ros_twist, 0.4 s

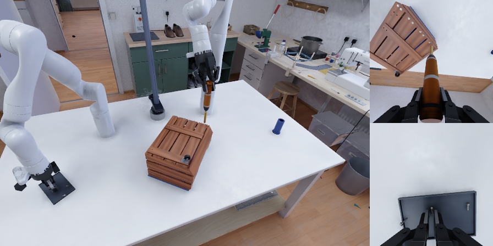R 380 -569 31, 0 0 -100, -90 -43 0, 8. L 350 164 384, 48 6 -88, -14 99 0, 31. Camera 1016 -216 807, -71 29 -64, 36 93 3

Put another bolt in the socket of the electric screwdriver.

right_twist: {linear: {x: 0.000, y: -0.004, z: -0.007}, angular: {x: 0.00, y: 0.00, z: 0.00}}
right_gripper: {position: 0.009}
left_twist: {linear: {x: -0.001, y: -0.001, z: 0.000}, angular: {x: 0.00, y: 0.00, z: 0.00}}
left_gripper: {position: 0.001}
